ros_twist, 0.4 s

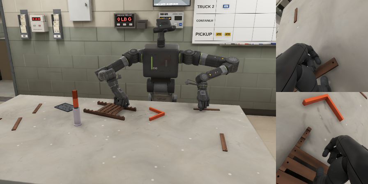R 578 -221 41, -3 -17 -98, 31 94 -17, 15, tips 17 26 107, 18 68 108, 6 43 74, -10 40 66, -21 39 59. L 446 300 -4, 1 0 -100, -100 -6 -1, 18, tips 17 -24 106, 17 -70 107, 6 -43 74, -10 -40 66, -22 -40 59. Base. Camera 1991 135 618, -94 -16 -31, -16 99 -1

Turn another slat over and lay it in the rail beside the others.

right_twist: {linear: {x: -0.006, y: 0.080, z: 0.055}, angular: {x: 0.23, y: -0.03, z: -0.16}}
right_gripper: {position: 0.016}
right_thumb: {thumb_x: 0.000, thumb_y: 0.000, thumb_z: 0.000}
right_index: {index_x: -0.003, index_y: 0.002, index_z: 0.000}
right_middle: {middle_x: 0.000, middle_y: 0.000, middle_z: 0.000}
right_ring: {ring_x: 0.000, ring_y: 0.000, ring_z: 0.000}
right_little: {little_x: 0.000, little_y: 0.000, little_z: 0.000}
left_twist: {linear: {x: 0.000, y: 0.002, z: 0.000}, angular: {x: 0.00, y: 0.00, z: 0.00}}
left_gripper: {position: 0.009}
left_thumb: {thumb_x: 0.000, thumb_y: -0.018, thumb_z: -0.005}
left_index: {index_x: 0.004, index_y: 0.019, index_z: -0.008}
left_middle: {middle_x: 0.000, middle_y: -0.001, middle_z: -0.007}
left_ring: {ring_x: 0.000, ring_y: 0.000, ring_z: -0.007}
left_little: {little_x: 0.002, little_y: 0.000, little_z: -0.005}
cmd_vel: {linear: {x: 0.000, y: 0.000}, angular: {z: 0.000}}
